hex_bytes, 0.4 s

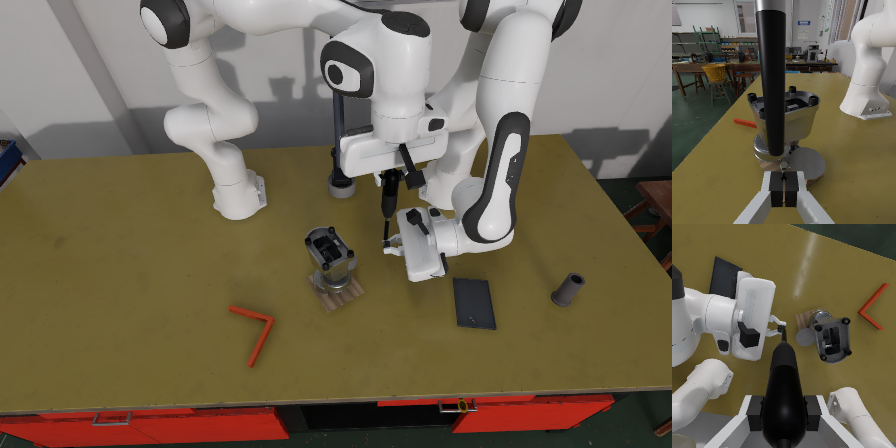R 89 472 548, 0 100 -1, -96 0 -28, 32. L 97 696 551, -99 15 -3, -3 0 100, 2. Camera 884, -3 74 67, 100 4 0

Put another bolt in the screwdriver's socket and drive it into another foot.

7C48128AB800800800FE9800800800800800800FFF
